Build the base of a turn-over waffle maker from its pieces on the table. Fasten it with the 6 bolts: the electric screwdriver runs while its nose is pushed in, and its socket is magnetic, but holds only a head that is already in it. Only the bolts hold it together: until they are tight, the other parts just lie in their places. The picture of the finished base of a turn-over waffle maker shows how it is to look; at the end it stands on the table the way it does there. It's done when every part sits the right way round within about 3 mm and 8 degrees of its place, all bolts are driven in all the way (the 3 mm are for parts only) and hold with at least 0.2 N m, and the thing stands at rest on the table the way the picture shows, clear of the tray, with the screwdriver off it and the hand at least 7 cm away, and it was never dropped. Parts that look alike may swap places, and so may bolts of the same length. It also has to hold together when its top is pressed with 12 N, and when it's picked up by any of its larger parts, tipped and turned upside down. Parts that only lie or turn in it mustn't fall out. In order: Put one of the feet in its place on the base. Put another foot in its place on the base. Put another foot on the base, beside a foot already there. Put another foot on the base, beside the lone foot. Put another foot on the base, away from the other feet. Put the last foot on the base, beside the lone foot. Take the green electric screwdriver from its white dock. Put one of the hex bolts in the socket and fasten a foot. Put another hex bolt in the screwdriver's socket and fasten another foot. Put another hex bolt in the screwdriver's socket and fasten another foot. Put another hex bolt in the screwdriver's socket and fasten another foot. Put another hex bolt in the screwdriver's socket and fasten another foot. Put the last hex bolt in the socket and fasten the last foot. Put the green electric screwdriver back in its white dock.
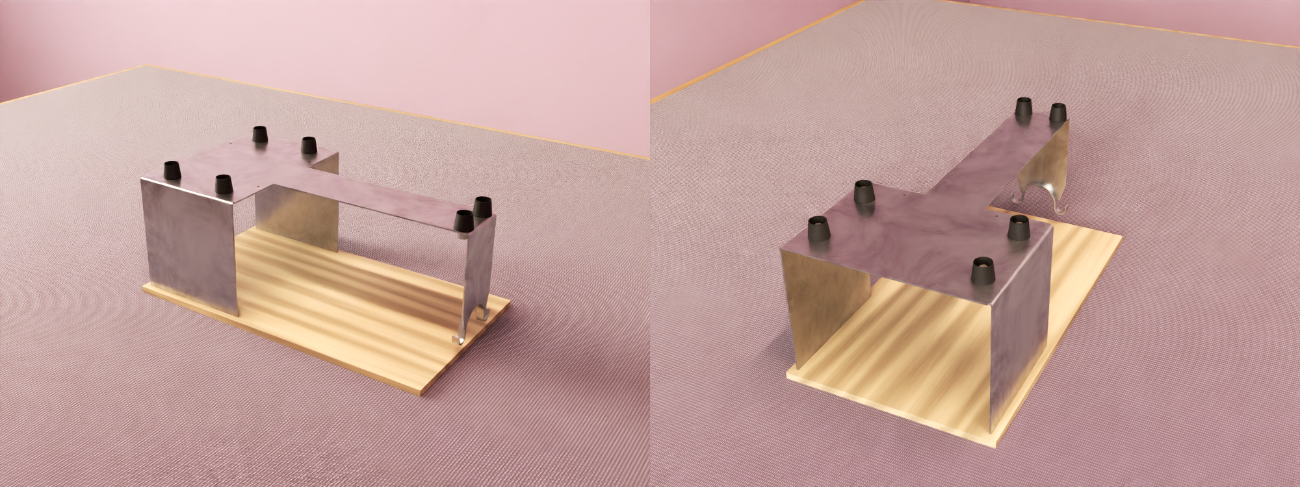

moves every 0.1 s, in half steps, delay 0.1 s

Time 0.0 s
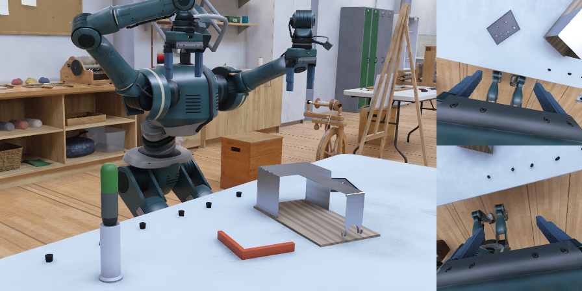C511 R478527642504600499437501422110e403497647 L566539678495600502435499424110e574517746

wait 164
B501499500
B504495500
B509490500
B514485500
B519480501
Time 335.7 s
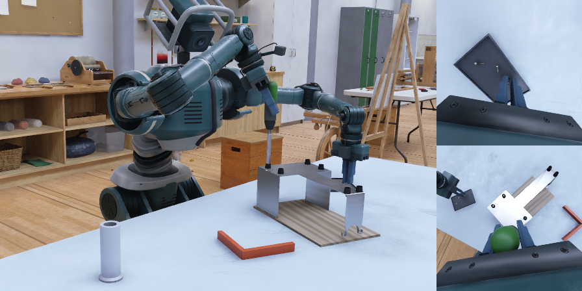C511 R541545605550586497495499400032e472530551 L607612665497600495571499430007e585550737

L500510500
L500508500
L500506500
hold
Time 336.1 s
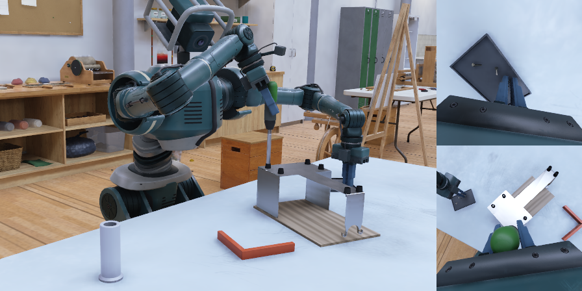C511 R541545605550586497495499400032e472530551 L608614665497600495571499430007e586551737

hold
L500500500500500500503
L500500500500500500503
hold
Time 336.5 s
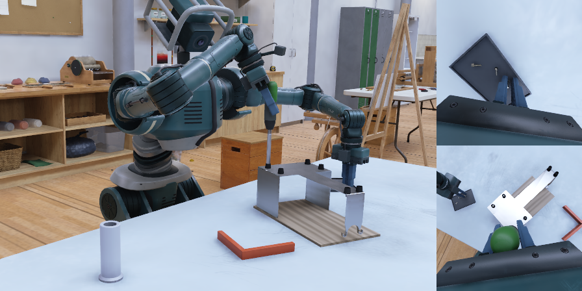C511 R541545605550586497495499400032e472530551 L608615665497600495571499430010e586551737

L500500500500500500497
hold
L498498499
L497498497
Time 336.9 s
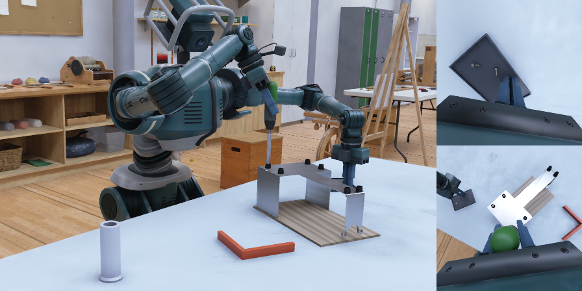C511 R541545605550586497495499400032e472530551 L608615665497600495571499430005e586551737

L497500497
hold
L498502499
L498502499500500500495
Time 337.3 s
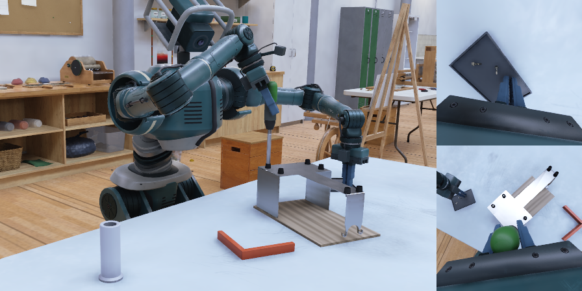C511 R541545605550586497495499400032e472530551 L607614665497600495571499430005e586551737

hold
L499502502
hold
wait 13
R500504500 L501494498
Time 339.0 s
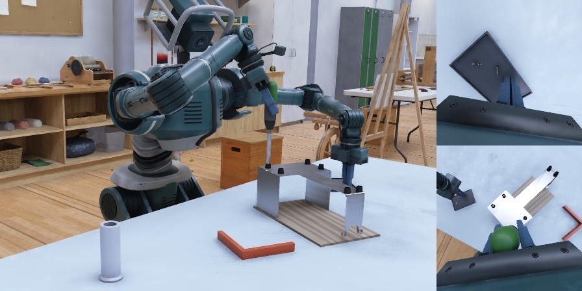C511 R541545605550586497495499400032e472530551 L607615665497600495571498430002e586551737

R499506502 L499484497
R500510500 L498466493494500504500
R500510500 L495448488491502510500
L491428476486502517500
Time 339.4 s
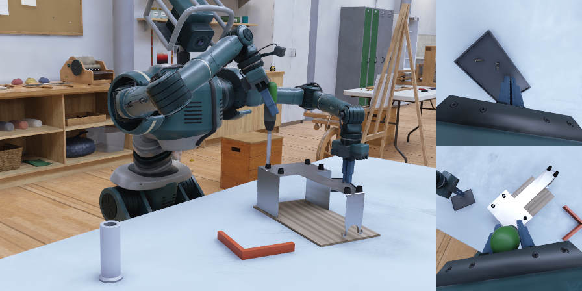C511 R541545605550586497495499400032e472530551 L606609664495600493571498430002e586550737

L483416463482502524500
L476416446478502529500
L470424429476502530500e513486466
R500508500 L467436415475502532500
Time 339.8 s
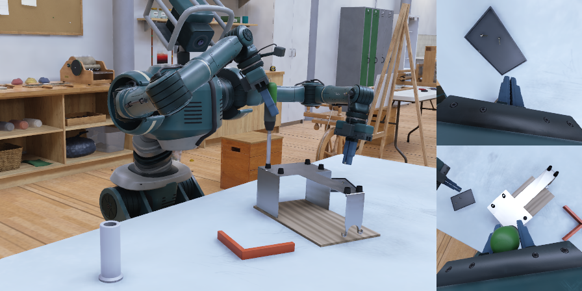C511 R540545605551586496495499400032e471530550 L602592654478595479570501428002e587548735

L462444403473502531500
L462452397473502531500
R502506501 L461456393473502531500
L459464392471502531500e511510434
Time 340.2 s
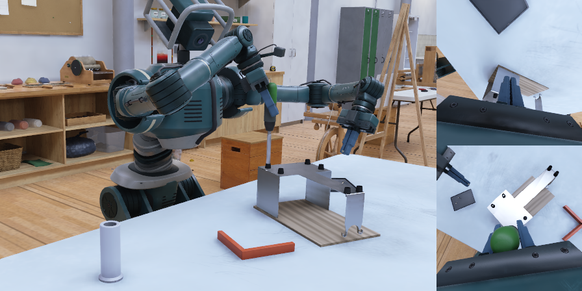C511 R540545605551586497495499400032e471530550 L595582636459584464569503427002e590547723

R501508503 L461470393471500531500
L463476393471500531500
L466482392471502531500
R500508500 L466488390471502531500
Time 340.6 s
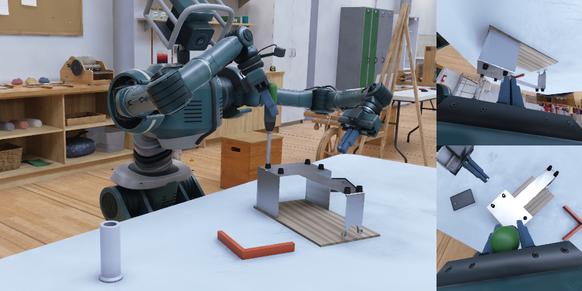C511 R541546605550586496495499400032e472530550 L586574610439560448567503425002e592551708

L465496388473500531500
L463500389473500531500
L464502391472500529500
R501508503 L468510399472498529500
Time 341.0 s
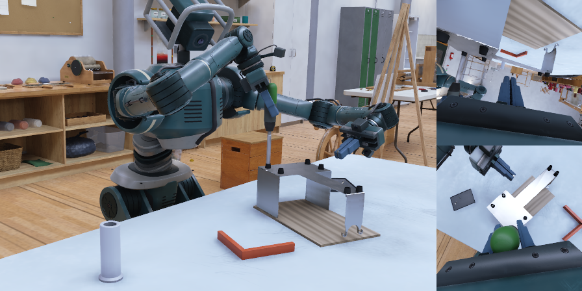C511 R541546605550586496495499400032e471530550 L578573586427533440565503424002e589560689

L470520406474498529500
L476530425477500524500
L483536444482500517500
L490534465490498511500
